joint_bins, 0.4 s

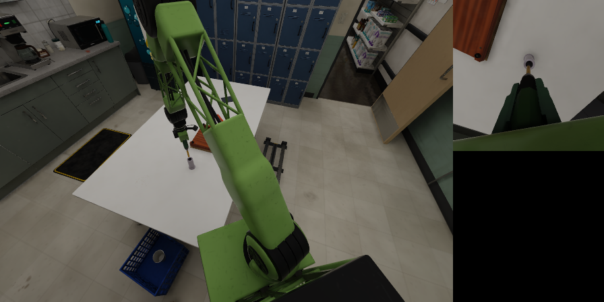R joints -16 44 119 0 17 100, 722 188 227, -1 0 -100, -99 -11 1, 27. Torso joints 807. Base. Head -19 50. Camera 13 170 964, 61 -21 -77, -33 -94 0

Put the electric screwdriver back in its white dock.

127 131 129 125 123 130 0 128 128 128 128 128 128
